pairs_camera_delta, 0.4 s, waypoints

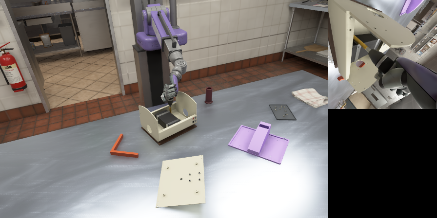R -20 -62 1113, -85 44 -29, 52 63 -58, 0, tips 36 65 102, 19 31 75, 6 29 74, -8 26 68, -19 29 65. Base. Camera 711, -6 -84 -53

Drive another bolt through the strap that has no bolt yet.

position x=+1 y=-1 z=+1 rotation rx=-0.1 ry=+0.0 rz=+0.0 thumb thumb_x=-3 thumb_y=+10 thumb_z=-6 index index_x=+1 index_y=+0 index_z=-23 middle middle_x=+0 middle_y=+0 middle_z=-1 ring ring_x=+0 ring_y=+2 ring_z=-16 little little_x=+4 little_y=+1 little_z=-3
